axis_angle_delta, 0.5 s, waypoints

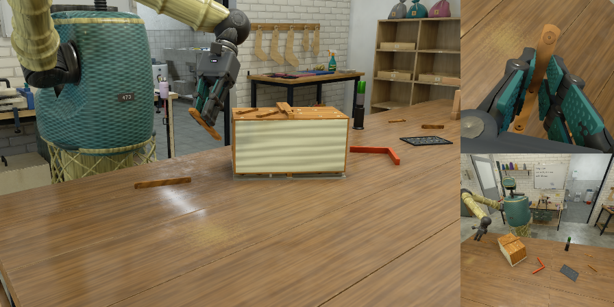R 789 -80 217, 26 -56 -79, -90 -43 0, 15. Base. Camera 1514 -576 387, -75 59 -29, 62 79 -1

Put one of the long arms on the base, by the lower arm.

position: -6.7 15.5 2.7; rotation: 0.88 0.32 -0.37 27.9; gripper: 0.0
